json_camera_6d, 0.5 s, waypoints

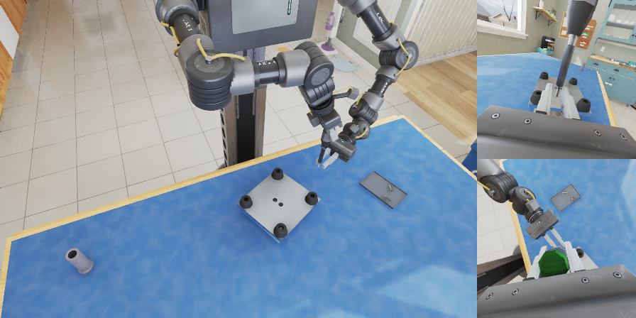R 282 -81 889, 42 50 75, 27 72 -64, 32. L 286 12 1001, -73 57 -39, -68 -54 50, 17. Base. Camera 929, -2 -66 -75
{"right": {"position": [0.282, -0.081, 0.889], "rotation": [0.864, -0.474, -0.168, 0.273, 0.723, -0.635], "gripper": 0.032}, "left": {"position": [0.286, 0.012, 1.001], "rotation": [-0.072, -0.624, -0.778, -0.681, -0.539, 0.496], "gripper": 0.017}, "base": [0.000, 0.000, 0.000]}

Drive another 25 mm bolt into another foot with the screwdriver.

{"right": {"position": [0.281, -0.083, 0.887], "rotation": [0.862, -0.478, -0.168, 0.275, 0.719, -0.638], "gripper": 0.000}, "left": {"position": [0.295, 0.001, 1.007], "rotation": [-0.053, -0.601, -0.798, -0.684, -0.560, 0.467], "gripper": 0.017}, "base": [0.000, 0.000, 0.000]}
